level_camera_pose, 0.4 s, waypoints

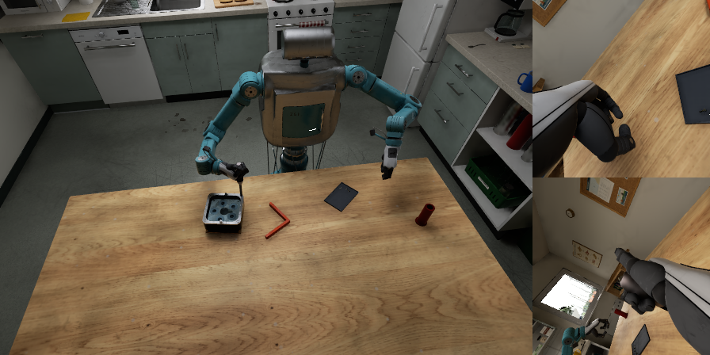R -80 877 861, 93 -27 26, 30 11 -95, 0, tips 67 95 79, 21 31 70, 5 32 60. L 481 1000 897, 0 100 0, 14 0 99, 6, tips 18 -32 107, 18 -62 108, 6 -44 74. Base. Camera 1902, -2 75 67, 100 3 0
R480719465593473526530511405000t500500500i500500500m500500500 L620750474500600500514500599006t500500500i500500500m500500500 B500500500

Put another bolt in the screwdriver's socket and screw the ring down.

R480720465592471527531511405000t497501501i501501495m501503497 Lt500500499i500501500
